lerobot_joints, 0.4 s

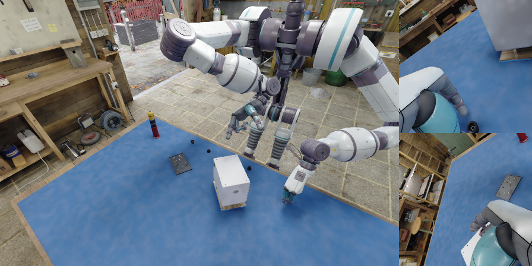R joints 109 13 -128 144 -149 110 71, 467 12 347, 84 47 -27, 30 -81 -51, 85, tips 21 -13 152, 22 130 153, 8 54 93. L joints -1 50 -26 128 9 -65 50, 434 254 45, 0 0 -100, -100 0 0, 18, tips 22 -31 153, 23 -85 154, 8 -54 93. Torso joints 560. Base. Camera 1039 244 843, -60 -49 -64, -60 80 -5
{"right_j1.pos": 108.6, "right_j2.pos": 12.6, "right_j3.pos": -127.8, "right_j4.pos": 143.9, "right_j5.pos": -149.0, "right_j6.pos": 110.2, "right_j7.pos": 70.7, "right_grip.pos": 71, "right_thumb_x.pos": 21.4, "right_thumb_y.pos": -13.4, "right_thumb_z.pos": 151.6, "right_index_x.pos": 21.7, "right_index_y.pos": 129.7, "right_index_z.pos": 152.7, "right_middle_x.pos": 8.0, "right_middle_y.pos": 54.4, "right_middle_z.pos": 93.2, "left_j1.pos": -1.3, "left_j2.pos": 50.0, "left_j3.pos": -26.1, "left_j4.pos": 128.5, "left_j5.pos": 9.2, "left_j6.pos": -65.1, "left_j7.pos": 50.4, "left_grip.pos": 15, "left_thumb_x.pos": 21.6, "left_thumb_y.pos": -30.9, "left_thumb_z.pos": 153.4, "left_index_x.pos": 22.5, "left_index_y.pos": -85.2, "left_index_z.pos": 154.5, "left_middle_x.pos": 8.4, "left_middle_y.pos": -54.0, "left_middle_z.pos": 93.0, "t1.pos": 559.6, "forward.pos": 0.0, "left.pos": 0.0, "turn_left.pos": 0.0}

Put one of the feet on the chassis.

{"right_j1.pos": 108.6, "right_j2.pos": 12.6, "right_j3.pos": -127.8, "right_j4.pos": 143.9, "right_j5.pos": -149.0, "right_j6.pos": 110.2, "right_j7.pos": 70.7, "right_grip.pos": 72, "right_thumb_x.pos": 21.3, "right_thumb_y.pos": -13.5, "right_thumb_z.pos": 151.5, "right_index_x.pos": 21.6, "right_index_y.pos": 129.6, "right_index_z.pos": 152.8, "right_middle_x.pos": 8.2, "right_middle_y.pos": 54.4, "right_middle_z.pos": 93.8, "left_j1.pos": -1.9, "left_j2.pos": 48.9, "left_j3.pos": -26.7, "left_j4.pos": 126.3, "left_j5.pos": 7.6, "left_j6.pos": -62.9, "left_j7.pos": 50.3, "left_grip.pos": 16, "left_thumb_x.pos": 21.2, "left_thumb_y.pos": -30.1, "left_thumb_z.pos": 152.6, "left_index_x.pos": 22.3, "left_index_y.pos": -85.6, "left_index_z.pos": 154.5, "left_middle_x.pos": 8.3, "left_middle_y.pos": -54.1, "left_middle_z.pos": 92.9, "t1.pos": 559.5, "forward.pos": -0.1, "left.pos": 0.0, "turn_left.pos": 0.0}
